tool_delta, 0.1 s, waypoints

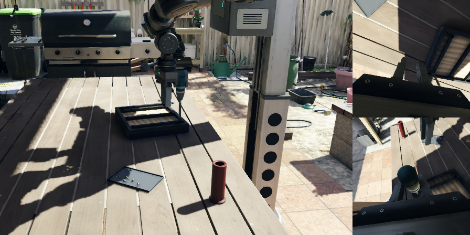R 23 340 1340, 11 64 -76, -99 0 -14, 36. L -31 362 1160, 0 100 0, -35 0 94, 28. Base. Camera 543, 1 34 94, 100 -2 0

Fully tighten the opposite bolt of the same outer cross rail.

R500500499512500490464 L500500500500502501500 B500500500
